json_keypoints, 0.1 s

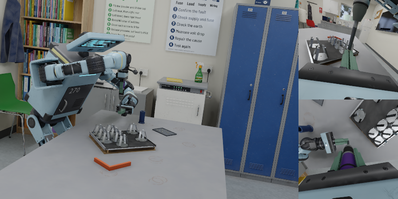R 380 93 271, 1 0 -100, 35 -94 0, 33. L 377 103 122, 24 -97 1, -97 -24 -1, 2. Base. Camera 1483 -1687 649, -44 88 -20, 88 47 11
{"right": {"points": [379.2, 92.3, 390.6, 371.0, 117.7, 270.6, 389.6, 68.1, 270.6]}, "left": {"points": [347.6, 219.6, 121.5, 366.3, 100.6, 122.2, 387.3, 105.8, 122.4]}, "base": [0.0, 0.0, 0.000]}

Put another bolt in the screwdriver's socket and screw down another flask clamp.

{"right": {"points": [380.1, 93.9, 390.0, 376.9, 104.2, 270.1, 384.7, 85.8, 269.9]}, "left": {"points": [347.5, 219.5, 121.7, 367.1, 100.7, 122.8, 386.5, 105.6, 122.9]}}
